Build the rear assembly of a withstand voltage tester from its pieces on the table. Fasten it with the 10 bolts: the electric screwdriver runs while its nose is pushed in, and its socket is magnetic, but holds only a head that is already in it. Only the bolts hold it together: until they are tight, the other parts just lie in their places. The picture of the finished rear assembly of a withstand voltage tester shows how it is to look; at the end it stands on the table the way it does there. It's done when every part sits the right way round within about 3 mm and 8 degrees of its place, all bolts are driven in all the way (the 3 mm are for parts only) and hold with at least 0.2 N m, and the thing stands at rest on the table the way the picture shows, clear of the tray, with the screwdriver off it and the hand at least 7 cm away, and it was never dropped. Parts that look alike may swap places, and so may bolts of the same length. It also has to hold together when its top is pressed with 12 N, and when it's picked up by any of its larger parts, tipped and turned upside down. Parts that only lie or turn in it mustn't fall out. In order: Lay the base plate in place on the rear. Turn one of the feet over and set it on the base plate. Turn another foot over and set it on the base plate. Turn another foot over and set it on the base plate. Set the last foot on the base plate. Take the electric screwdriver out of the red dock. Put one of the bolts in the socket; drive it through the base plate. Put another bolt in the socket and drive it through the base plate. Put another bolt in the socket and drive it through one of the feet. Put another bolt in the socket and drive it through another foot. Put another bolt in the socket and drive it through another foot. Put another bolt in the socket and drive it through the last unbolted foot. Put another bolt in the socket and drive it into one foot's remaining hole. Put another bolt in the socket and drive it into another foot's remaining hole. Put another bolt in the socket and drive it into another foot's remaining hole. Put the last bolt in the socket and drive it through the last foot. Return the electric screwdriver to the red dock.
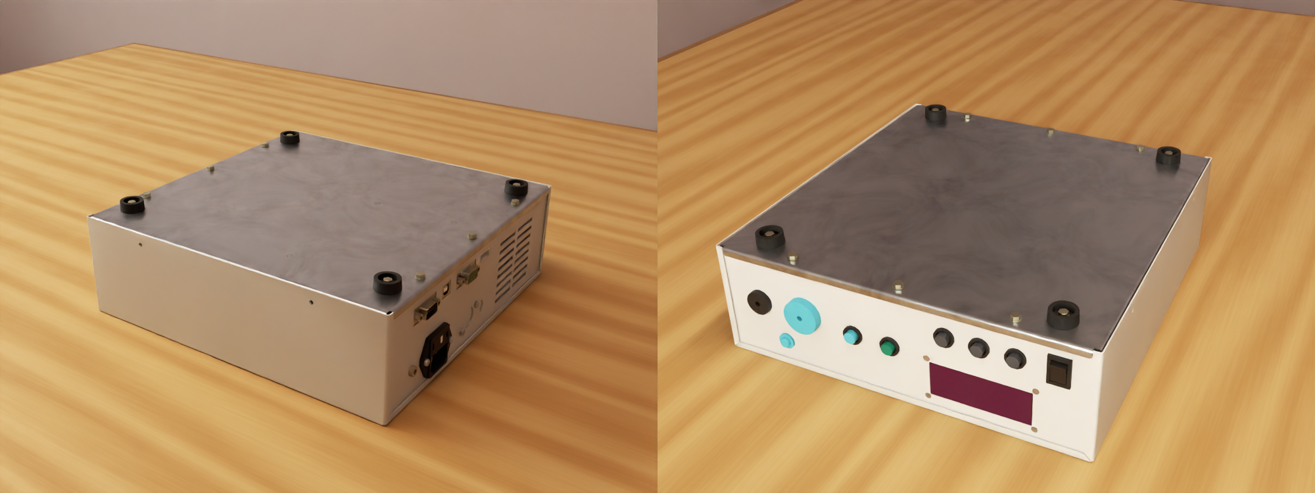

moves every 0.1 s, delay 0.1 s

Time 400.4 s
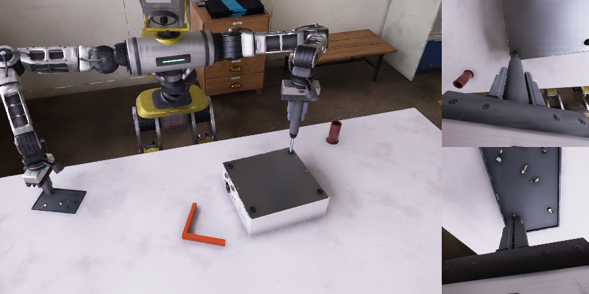C540 R353735469500600501489501401002e328642524 L558680501500600499400500504030e581641568

L501507500
hold
L501506500
hold
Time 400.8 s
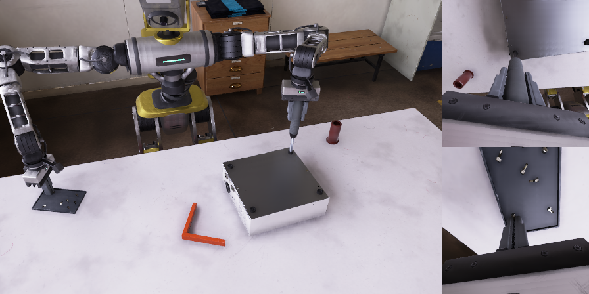C540 R353735469500600501489501401002e328642524 L559680501500600499400500504030e581641568

L500506500
hold
hold
L501507500
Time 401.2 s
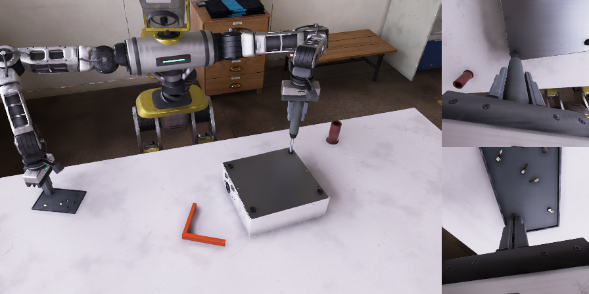C540 R353735469500600501489501401002e328642524 L558680501500600499400500504030e581641568

hold
hold
hold
L500506500
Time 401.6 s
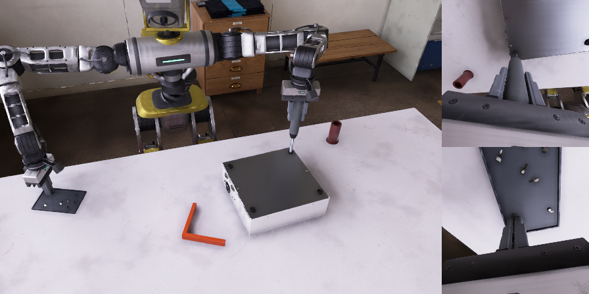C540 R353735469500600501489501401002e328642524 L559680501500600499400500503030e581641568

hold
hold
hold
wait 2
Le501543489
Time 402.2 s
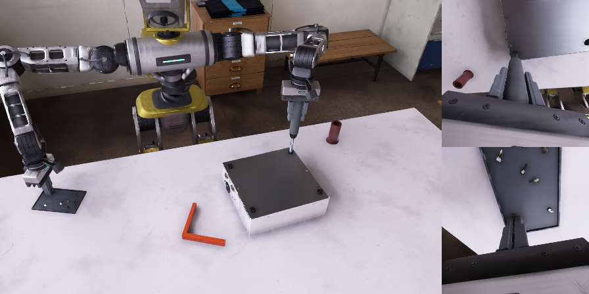C540 R353735469500600501489501401002e328642524 L559680501500600499400500504030e581641568

Re500501501
Le500530495
hold
R500500500 L501505500
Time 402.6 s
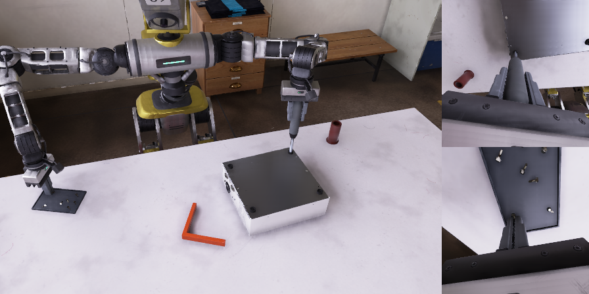C540 R353735469500600501489501401002e328643524 L559680501500600499400500504030e581651564

R500497500 L501503499
R506493500501499498500 L501498500
R514490500502497495500 L501493501
R525490501505495492500 L500489501
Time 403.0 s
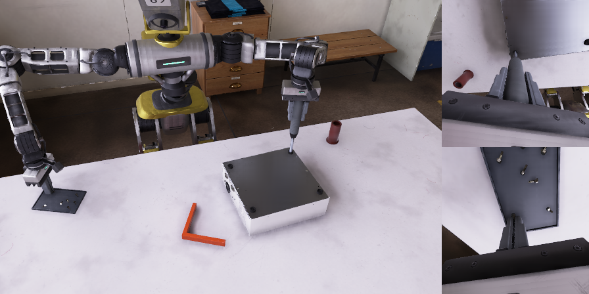C540 R356733469504600502492503400002e328642525 L559679501500600500400500504030e581651564

R536492502507493488500 L497481501500499500500
R544493503508491485500 L488480498500497500500e499489491
R550493503509490482500e503525485 L479483496500496500500e498484489
R552493503509491481500 L468488494500494500500e496481484
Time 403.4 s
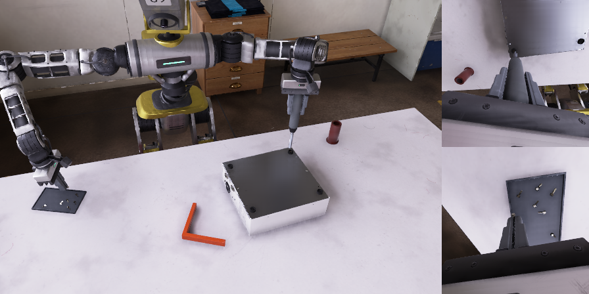C540 R372729470521597514504513401002e328650520 L555672500499600499400499501030e581647560

R550492503508491482500 L458491492500492500500e493481478
R548488503507491482500 L452493489500491500500e491478473
R548487505507492481500 L451495488500490500500e488478470
R549486505507492480500 L451495487500490500500
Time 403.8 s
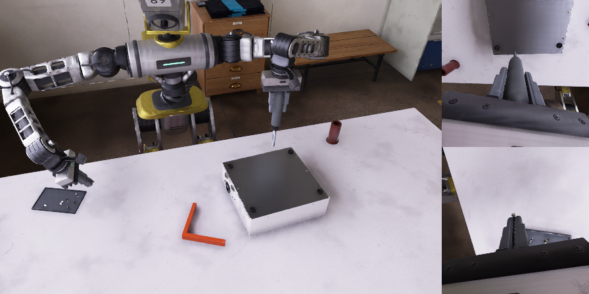C540 R396724472546583532525522406002e332660513 L534668495500600500401500487030e577637548

R551487505506492480500 L452495488500490500500
R550486504505493480500 L452495488500490501500
R549485505505494480500e516529485 L451496489500490501500e476484467
R549486504505494479500 L451495490500490500500
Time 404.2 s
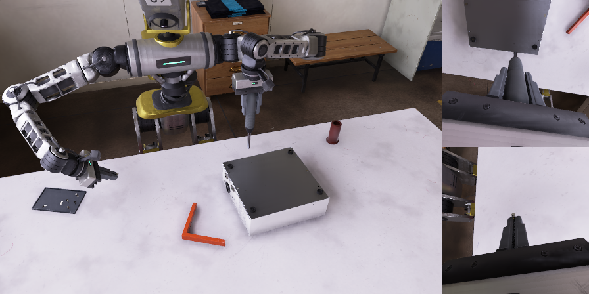C540 R416718474562565543540521411002e338672505 L515667490500600500404500473030e567631533

R550487503504494478500 L450494491499490500500
R549489502504495478500 L450494491499490500500
R547491502504497479500 L451494491500490500500
R543494502503497481500 L450495490500490501500
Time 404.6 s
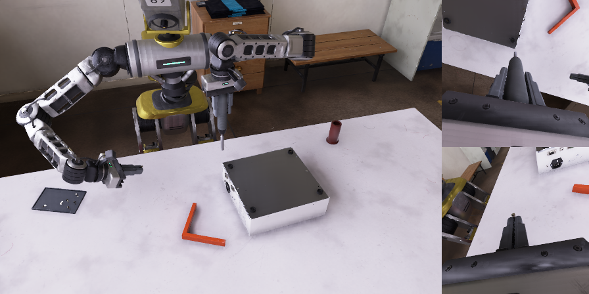C540 R440712476577535554554510416002e350686499 L490664485500600500410500457030e553624519

R539496502502498482500 L451496490500490501500
R529498502502499487500 L451496489500490500500
R518499502501499492500 L450495489500490500500
R508500501 L453495490499491500500
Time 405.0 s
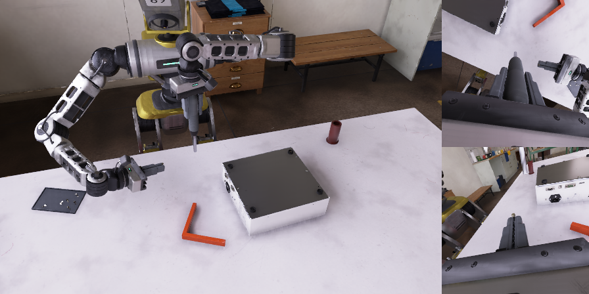C540 R453711477580518557558501418002e359695497 L468663480500600500417500444030e533620509

R503500500500500499500 L459496491499492501500
L471497493500494501500
R500500500 L483498496500496500500
L492498498
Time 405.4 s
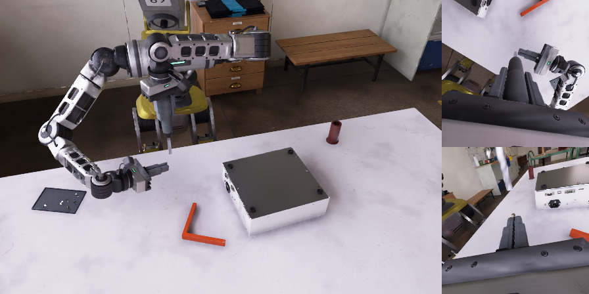C540 R454711477581517557558501418002e360695497 L455662477500600500423500436030e520618506

hold
hold
hold
hold
hold
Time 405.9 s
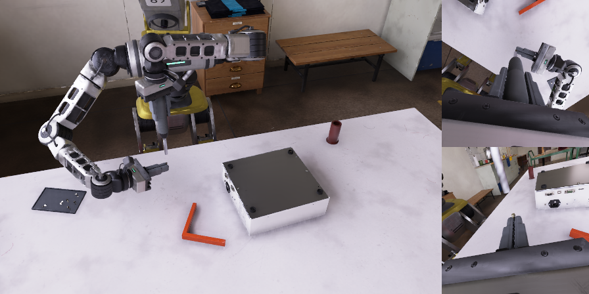C540 R454711477580517557558501418002e360695497 L454661477500600500423500436030e519618506

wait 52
R500499500
R500494500
R501489500
R502484501
R502481501
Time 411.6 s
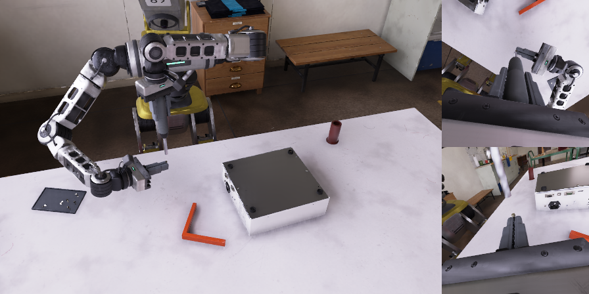C540 R454708477580517557558501418002e359694496 L454661477500600500423500436030e520618506

R501485501
R500490500
R500494499
R500497500
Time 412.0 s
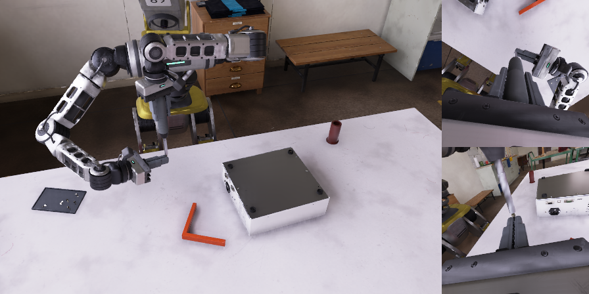C540 R454702477580517557558501418002e358693496 L454661477500600500423500436030e520618506

R500498500
hold
hold
hold
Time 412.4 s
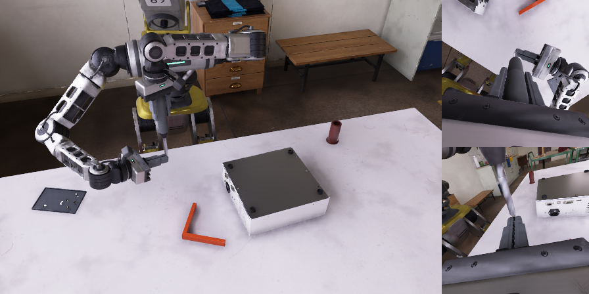C540 R454701477580517557558501418002e358693496 L454661477500600500423500436030e520618506

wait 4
R501499501
hold
hold
R500500501
R500500502
hold
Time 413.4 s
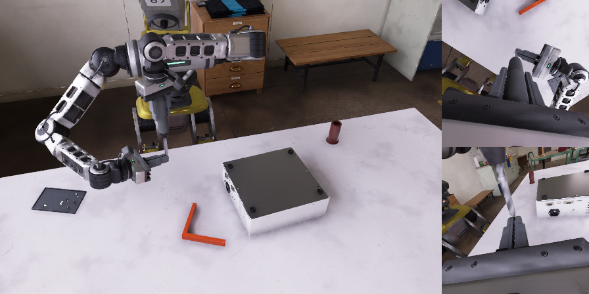C540 R455701477580517557558501418002e358693496 L454661477500600500423500436030e519618506

R500500499
R499500498
hold
hold
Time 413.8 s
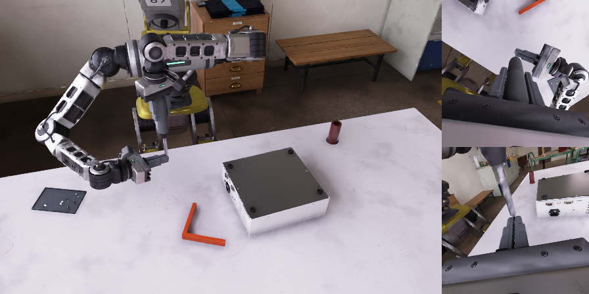C540 R454702477580517557558501418002e358693496 L454661477500600500423500436030e520618506

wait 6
R499499500
R499499501
R499499501
R499499501
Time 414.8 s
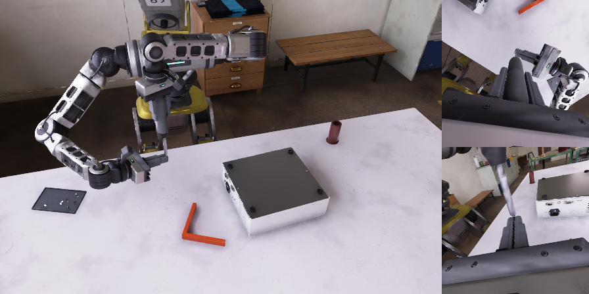C540 R454701477580517557558501418002e358693496 L454661477499600500423499436030e520618506

hold
hold
R500500499
hold
hold
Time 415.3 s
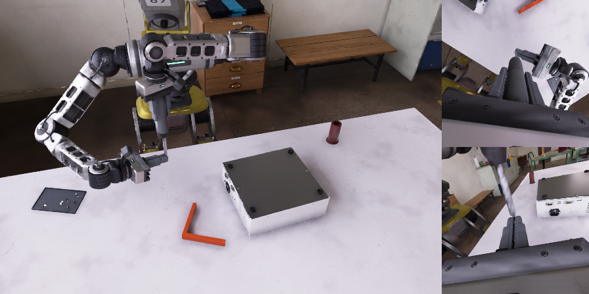C540 R454701477580517557558501418002e358693496 L454661477499600500423499436030e520618506

R500499500
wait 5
L500500500500505500500
L501499499500514500500
L501499499500523500500
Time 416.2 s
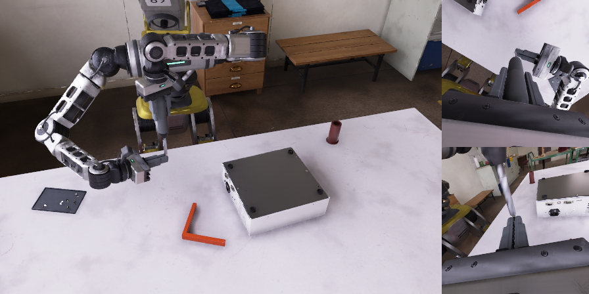C540 R454701477580517557558501418002e358692496 L454661477499600500417499444030e520619506

L501500500500530499500
R500500500 L500500500499533499500
L500499501499534499500
L501499501500534499500
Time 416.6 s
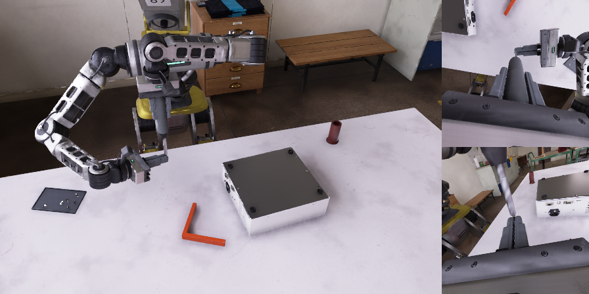C540 R454701477580517557558501418002e358693496 L454661477499600500401499489030e520621504

L501499500500534500500
L500499500500532500500e500499500
L499499500500528500500e499493503
L500499500500520500500
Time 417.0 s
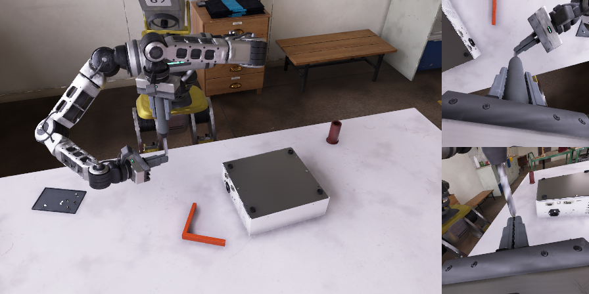C540 R454701477580517557558501418002e358692496 L454661477500600500407499536030e520621504

L500499500500509500500
L500499500
hold
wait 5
R501500501
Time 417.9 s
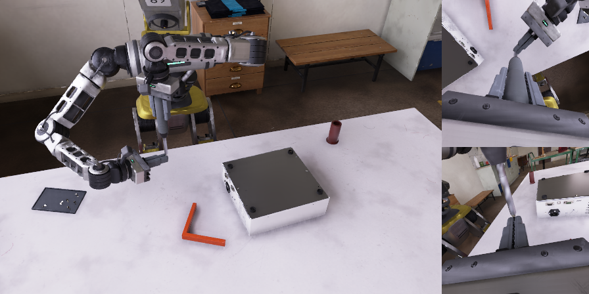C540 R454701477580517557558501418002e358693496 L454661477500600500410499543030e520621504

R502499501
R502499501
R502499501
hold
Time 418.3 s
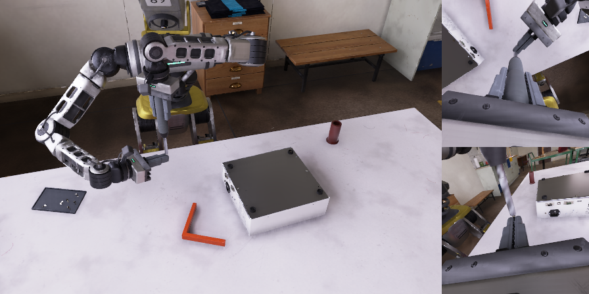C540 R455701477580517557558501418002e359693496 L455661477500600501410500543030e519621504

R500499501
R498500500
R498500499
hold
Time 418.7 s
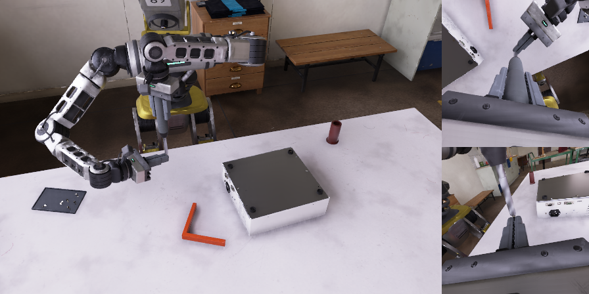C540 R454701477580517557558501418002e358693496 L454661477499600500410499543030e520621504

hold
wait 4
L500499500500499500500
L501500500500491500500
L501501500500481500500
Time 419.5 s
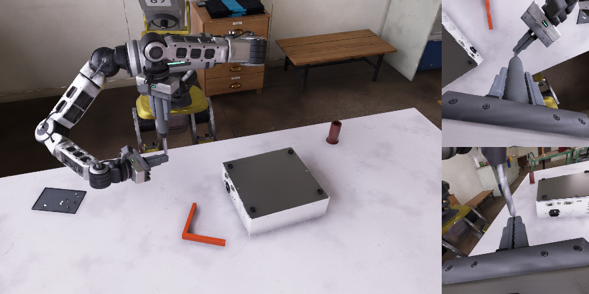C540 R454701477580517557558501418002e358693496 L454661477499600500408499538030e520621504

L500500500500473499500
L500500500500468499500
L500500500499466499500
L501500500499466499500
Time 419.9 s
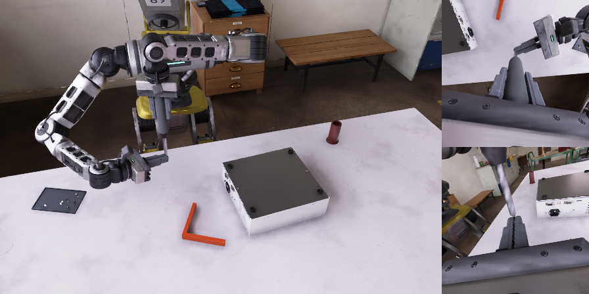C540 R455701477580517557558501418002e358693496 L454661477499600500400499493030e520619506

L500500500500466500500
L500500500500467500500
L500500500499470499500
L500499500499475499500
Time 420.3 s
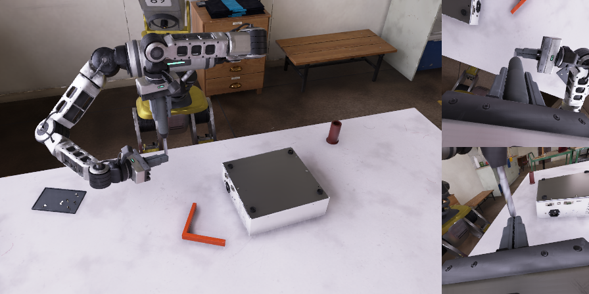C540 R455701477580517557558501418001e358693496 L454661477499600500418499442030e520616507

L500499500500485499500
hold
hold
hold
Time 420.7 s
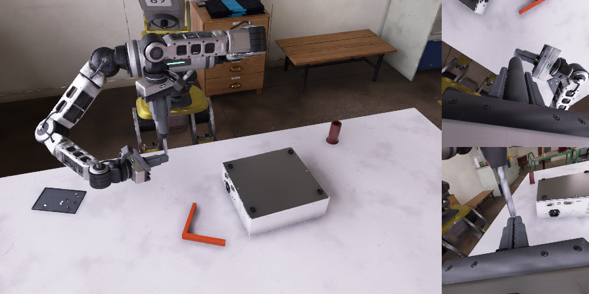C540 R455701477581517557558501418002e358693496 L454661477500600500424500436030e519615507

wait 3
R499500500500500500514 L501499500499500500500
R499500500500500500508
hold
L500499499
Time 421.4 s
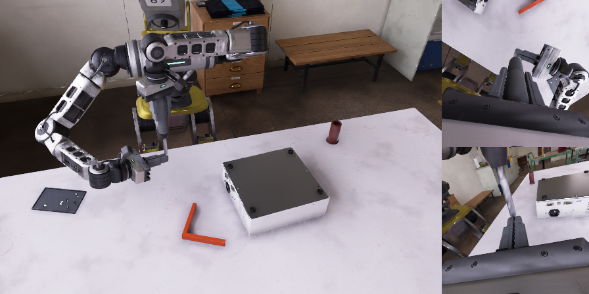C540 R454701477581517557558501418009e358693496 L455661477499600500424499436030e520615508

hold
hold
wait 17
R498500498 L500498500
R492501495501500502500 L502497500
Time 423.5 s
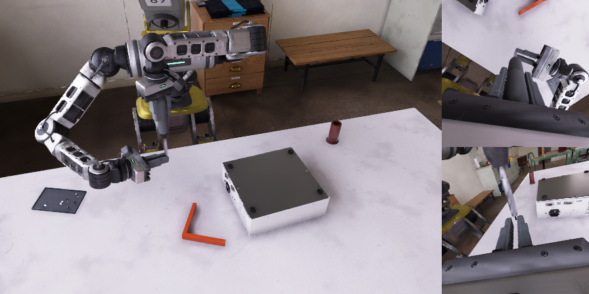C540 R454701477580517557558501418009e358693496 L454661477500600499424499436030e520615508

R483502492503502506500 L504496500
R474504491506504513503 L511495498500501500500
R465505491509507522500 L521496496500502500500
R459506492512510529500 L532497494500502500500
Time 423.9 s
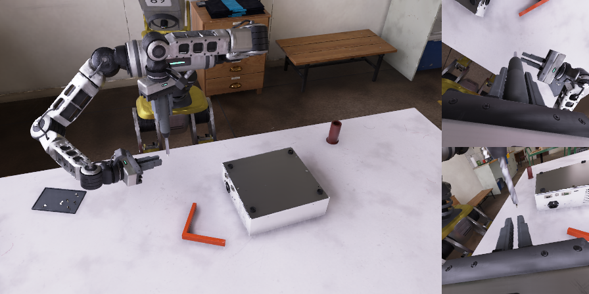C540 R445702473580525555553514416012e351686497 L458660476500600499423499436030e524615509

R454505493514513534500 L541498492501503500500
R450504493515516536500 L547498490501504500500
R449503493514519535500 L550498490500503500500
R449504493512521534500 L551498490500503500500e532504515
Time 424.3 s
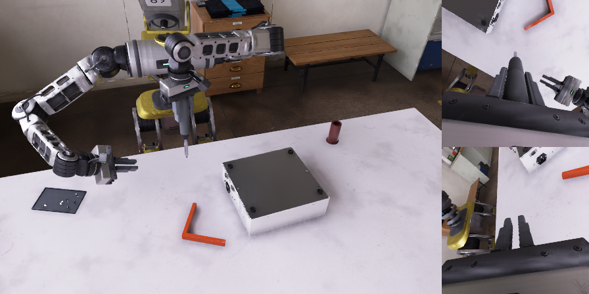C540 R424705470570554546516551416012e340671502 L477659472499600500420499440030e538618513

R450504493511523532500 L551499490500504499500
R452505493509525530500 L551500490500504499500
R452506493507527530500 L550500491500504500500
R452510492505530529500 L551499491500503500500
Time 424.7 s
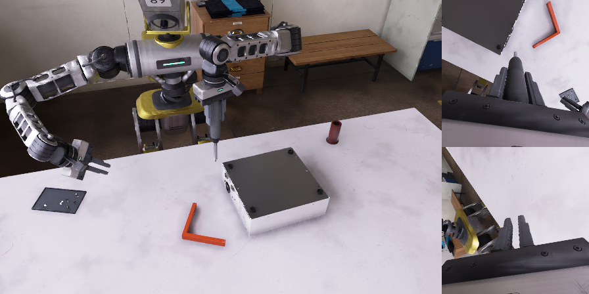C540 R403707467552578534460557429012e333660509 L499660468500600500417500445030e551621519

R453516492503533527500 L553498490500503500500
R455524493500534526500 L553498489500504500500
R459531492498536525500 L552498488500504500500
R463533493496535522500 L551499489499504499500
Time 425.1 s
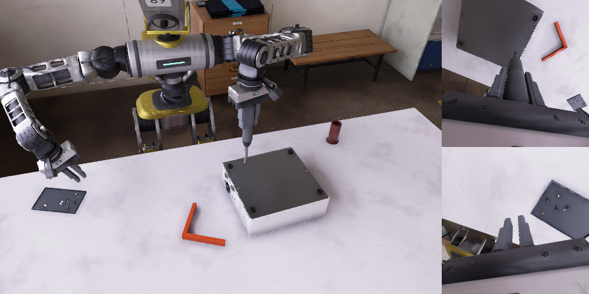C540 R382715463528595515412532464012e330654516 L523659464499600500414499450030e558625525

R466531494495532520500 L550500491499503499500
R472525496496526516500 L549502492500503500500
R481517497497518511500 L549506490500504500500
R489510498499510507500 L549510489500504499500
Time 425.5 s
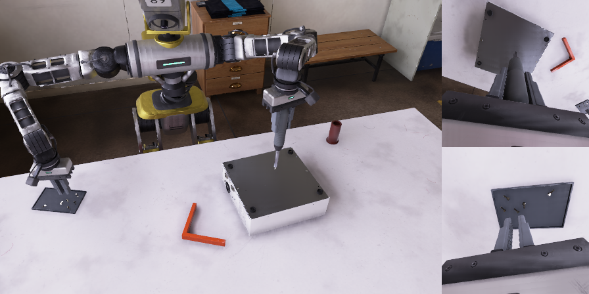C540 R368728460503600501400503508012e329653518 L548661460499600500411499455030e562628527

R496504500500504503500 L549512489500504499500
L546513489499503500500
L541511490499503500500
L533508493500503499500
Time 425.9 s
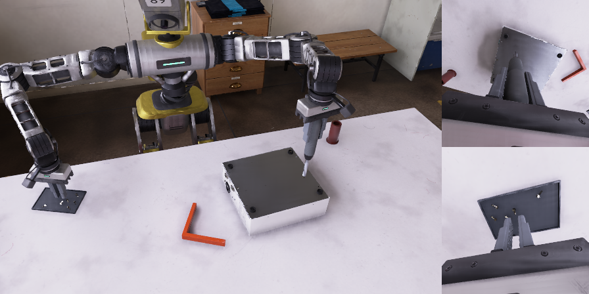C540 R367729460500600501401500512012e329654518 L569666455499600500409499460030e561631524

L521505495500502499500
L511502497
L504500499
hold
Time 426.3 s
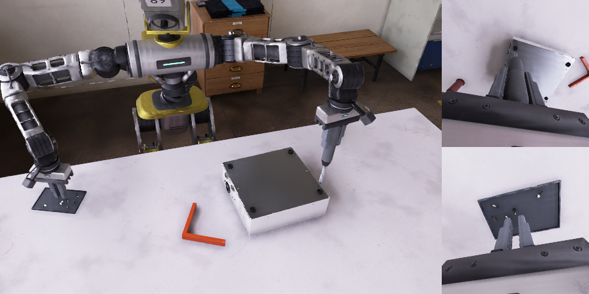C540 R367729460500600501401500512012e329654518 L575668454499600500408500461030e559632522

hold
L500499500
hold
hold
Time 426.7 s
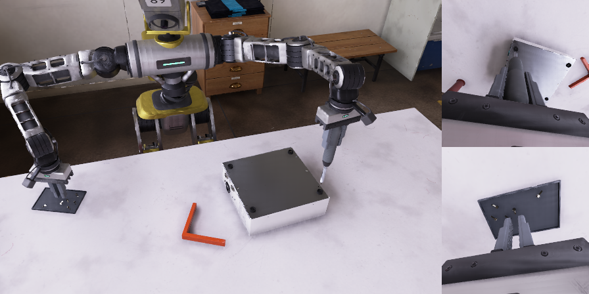C540 R367729460500600501401500512012e329654518 L575668454500600500408500461030e559632522

hold
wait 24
R499501498 L500502500
R498504495 L500507499
R498507492499499500500 L500512499
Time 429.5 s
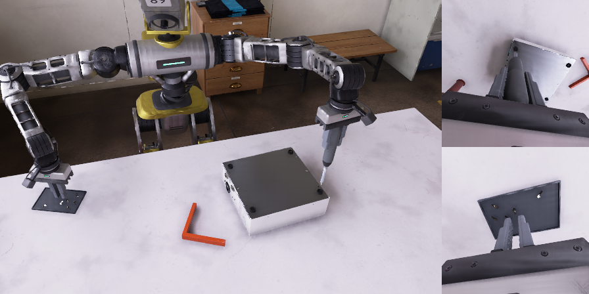C540 R367730459500600501401500512012e330655517 L575669454500600500408500461030e560633522

R498510491 L499514498
R499510493500499500500 L499513498
R499508496 L500509499
R499506499 L500505500
